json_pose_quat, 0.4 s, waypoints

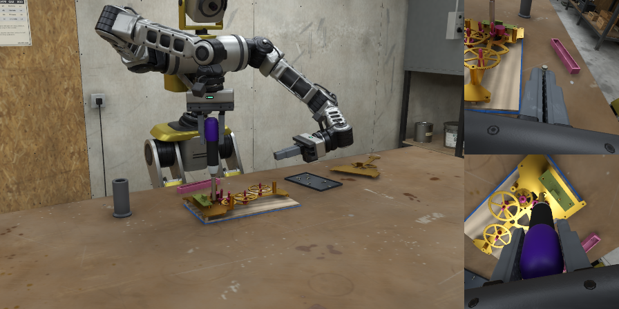R 534 -204 188, 0 2 -100, -50 -87 -2, 35. L 456 45 96, -17 -96 -21, -99 17 0, 2. Base. Camera 1568 -702 450, -85 46 -25, 47 88 -1
{"right": {"position": [0.534, -0.204, 0.188], "rotation": [0.010, -0.966, 0.260, 0.002], "gripper": 0.035}, "left": {"position": [0.456, 0.045, 0.096], "rotation": [0.481, 0.500, -0.595, 0.406], "gripper": 0.002}, "base": [0.000, 0.000, 0.000]}

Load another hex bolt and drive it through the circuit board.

{"right": {"position": [0.532, -0.206, 0.184], "rotation": [0.002, -0.966, 0.259, 0.006], "gripper": 0.025}, "left": {"rotation": [0.480, 0.502, -0.596, 0.404], "gripper": 0.003}}
